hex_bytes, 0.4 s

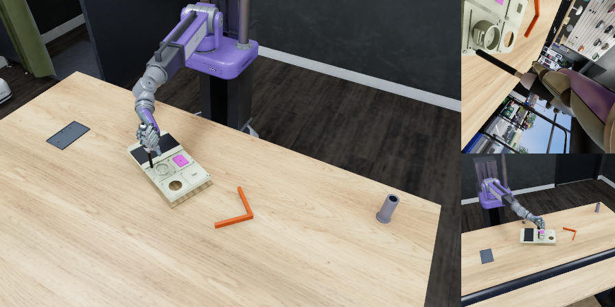R -291 824 836, -49 29 -82, 87 6 -50, 0, tips 65 95 79, 21 44 87, 5 36 82, -11 35 78, -27 40 74. Base. Camera 1021, 1 71 71, 100 -1 0

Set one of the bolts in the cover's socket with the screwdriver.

7E57F57F6800800800FFF800800800800800800800800800800800800800800800800800800
